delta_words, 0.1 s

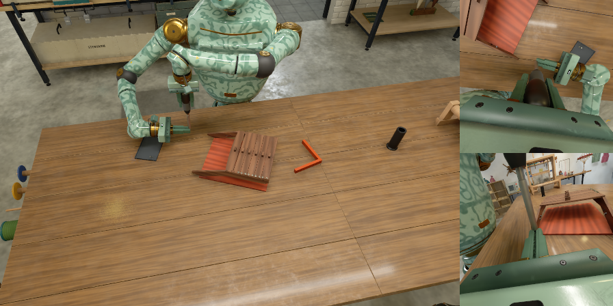R -181 990 961, 99 9 7, 7 0 -100, 2. L -171 840 961, 0 100 1, -100 0 -8, 34. Base. Camera 1068, 0 77 64, 100 0 0

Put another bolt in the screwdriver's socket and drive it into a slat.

R right 1 away 1 tipaway 0 open 12 L up 1 tipaway 0 close 34 B500500500
